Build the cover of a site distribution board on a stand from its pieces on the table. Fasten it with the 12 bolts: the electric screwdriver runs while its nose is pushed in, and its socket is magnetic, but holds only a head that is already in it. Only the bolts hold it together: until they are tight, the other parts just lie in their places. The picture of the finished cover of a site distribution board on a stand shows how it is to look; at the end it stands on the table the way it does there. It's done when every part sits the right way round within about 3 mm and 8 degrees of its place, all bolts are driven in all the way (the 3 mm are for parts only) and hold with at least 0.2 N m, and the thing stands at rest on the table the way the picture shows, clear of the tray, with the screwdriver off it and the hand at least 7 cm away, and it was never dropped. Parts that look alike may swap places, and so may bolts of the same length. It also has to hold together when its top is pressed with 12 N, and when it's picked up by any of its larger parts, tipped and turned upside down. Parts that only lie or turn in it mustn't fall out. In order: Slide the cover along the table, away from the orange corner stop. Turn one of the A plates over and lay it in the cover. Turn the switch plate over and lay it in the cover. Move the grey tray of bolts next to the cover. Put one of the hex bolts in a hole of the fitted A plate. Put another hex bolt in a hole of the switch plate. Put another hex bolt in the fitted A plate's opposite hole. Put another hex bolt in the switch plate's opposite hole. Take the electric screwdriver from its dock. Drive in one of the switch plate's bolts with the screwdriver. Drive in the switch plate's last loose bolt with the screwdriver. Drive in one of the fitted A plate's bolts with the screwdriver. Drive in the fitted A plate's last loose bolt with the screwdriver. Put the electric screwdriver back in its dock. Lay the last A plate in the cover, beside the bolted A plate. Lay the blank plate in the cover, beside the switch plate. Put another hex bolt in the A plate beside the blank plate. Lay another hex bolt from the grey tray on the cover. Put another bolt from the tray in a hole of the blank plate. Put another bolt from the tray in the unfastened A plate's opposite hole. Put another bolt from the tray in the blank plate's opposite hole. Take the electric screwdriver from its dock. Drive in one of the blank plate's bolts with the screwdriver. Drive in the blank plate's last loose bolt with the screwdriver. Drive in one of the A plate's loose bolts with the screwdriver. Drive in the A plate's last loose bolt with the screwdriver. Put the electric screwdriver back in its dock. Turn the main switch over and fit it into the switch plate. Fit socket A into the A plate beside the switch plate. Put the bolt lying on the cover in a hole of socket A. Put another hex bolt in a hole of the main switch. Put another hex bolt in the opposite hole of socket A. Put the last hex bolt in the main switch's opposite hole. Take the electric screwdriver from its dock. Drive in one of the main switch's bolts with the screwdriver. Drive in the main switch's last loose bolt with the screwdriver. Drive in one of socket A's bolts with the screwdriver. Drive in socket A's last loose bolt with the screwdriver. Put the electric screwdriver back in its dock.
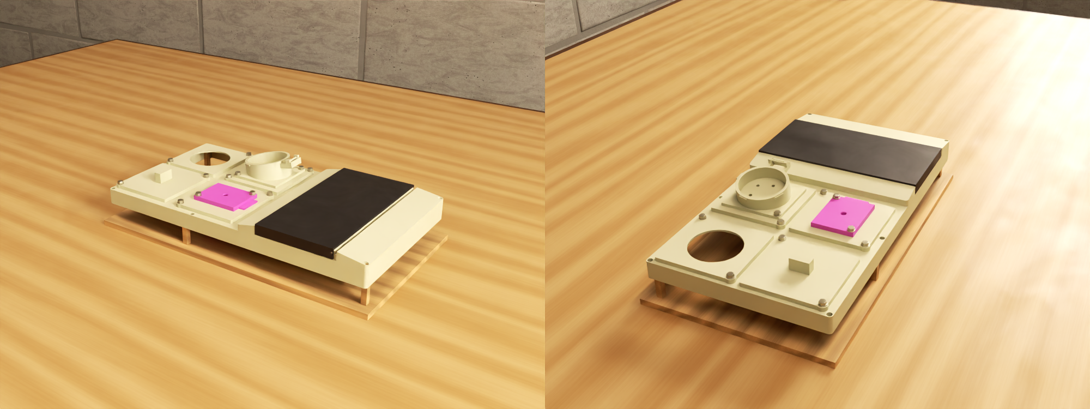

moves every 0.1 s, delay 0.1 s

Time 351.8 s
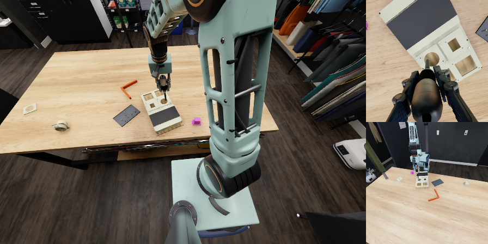C560 R475621375497600509400498494031e514506302

R513499500493525499500
R511501500495520499500
R507503500497513499500
R503503500499506500500
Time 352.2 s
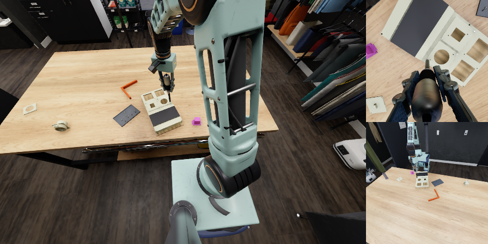C560 R480621375501600501404501526031e512508304

R501502499
hold
hold
hold
hold
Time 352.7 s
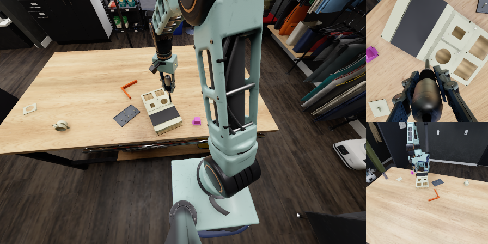C560 R481622375501600500405501531031e512508305

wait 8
R499501501
R498503502
R498505502
R499506500
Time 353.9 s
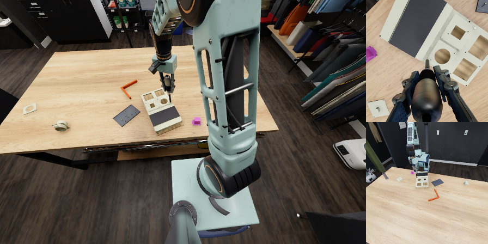C560 R481623375501600500405501531031e511509306

R499506500
R500507500
R500505499499500500500
hold
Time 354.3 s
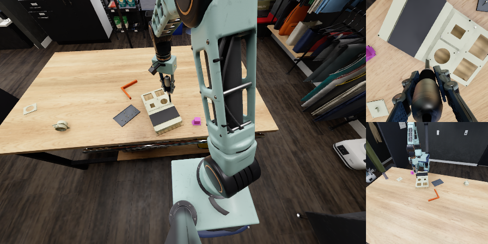C560 R481625376501600500405501532031e511509307

hold
R500505501
hold
R499505500
